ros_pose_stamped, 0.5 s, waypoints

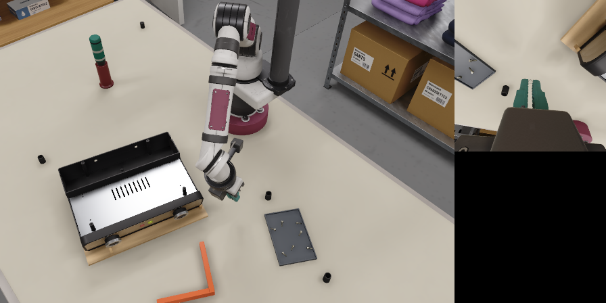R 260 248 72, -34 -9 -94, 26 -96 -1, 6. Camera 692 695 970, -44 -48 -76, -75 66 1
pose: {position: {x: 0.2603, y: 0.2483, z: 0.0718}, orientation: {x: 0.975, y: 0.132, z: -0.179, w: 0.020}}
gripper: {position: 0.0060}

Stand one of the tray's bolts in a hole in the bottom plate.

pose: {position: {x: 0.2769, y: 0.2020, z: 0.0816}, orientation: {x: 0.985, y: -0.137, z: -0.108, w: -0.015}}
gripper: {position: 0.0004}
